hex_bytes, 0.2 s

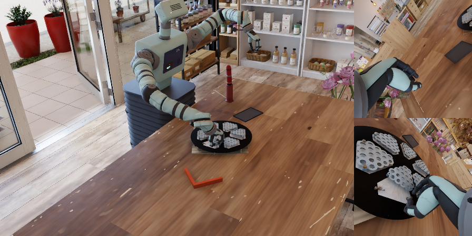R 126 968 1466, -3 100 -2, 83 4 55, 8, tips 15 25 90, 15 54 91, 5 37 62. L 409 712 2079, 0 100 0, -68 0 73, 10, tips 13 -27 105, 18 -51 105, 3 -50 105. Base. Camera 1007, -3 48 88, 100 7 0

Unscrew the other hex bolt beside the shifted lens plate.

7FA7F77FB805816A48E64800800800800800800800800800800800800800800800DF7800800800800800800800800800800800800
